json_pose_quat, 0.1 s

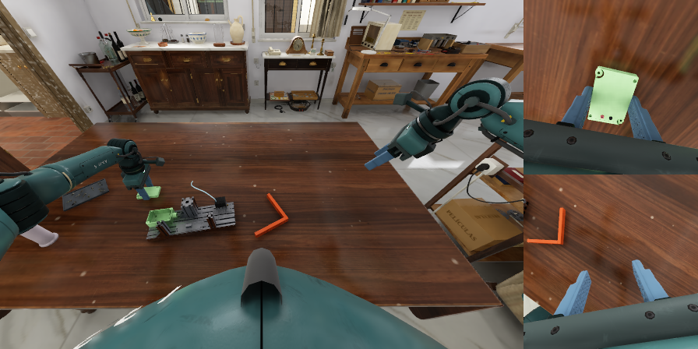R 481 -315 260, 30 30 -91, 71 -70 0, 60. L 556 454 29, -1 7 -100, -98 -18 0, 50. Base. Head 0 45. Camera 111 0 570, 71 0 -71, 0 -100 0
{"right": {"position": [0.481, -0.315, 0.260], "rotation": [0.081, -0.901, -0.376, -0.200], "gripper": 0.060}, "left": {"position": [0.556, 0.454, 0.029], "rotation": [0.025, -0.767, 0.640, 0.028], "gripper": 0.050}, "base": [0.000, 0.000, 0.000], "head": [-0.001, 0.787]}

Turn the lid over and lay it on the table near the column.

{"right": {"position": [0.480, -0.315, 0.259], "rotation": [0.080, -0.902, -0.375, -0.199]}, "left": {"position": [0.556, 0.454, 0.027], "gripper": 0.040}}
